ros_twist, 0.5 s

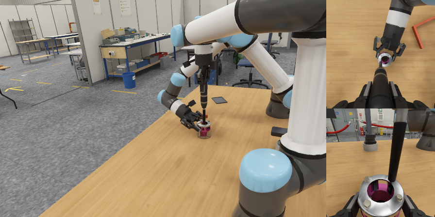R 392 -22 52, -89 21 -41, 23 97 1, 68. L 371 4 274, 1 -1 -100, 0 -100 1, 31. Camera 34 938 586, 48 -79 -38, -87 -49 -8

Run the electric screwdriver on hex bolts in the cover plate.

right_twist: {linear: {x: 0.000, y: 0.000, z: 0.000}, angular: {x: 0.00, y: 0.00, z: 0.00}}
right_gripper: {position: 0.058}
left_twist: {linear: {x: 0.000, y: 0.000, z: -0.001}, angular: {x: 0.00, y: 0.00, z: 0.00}}
left_gripper: {position: 0.001}
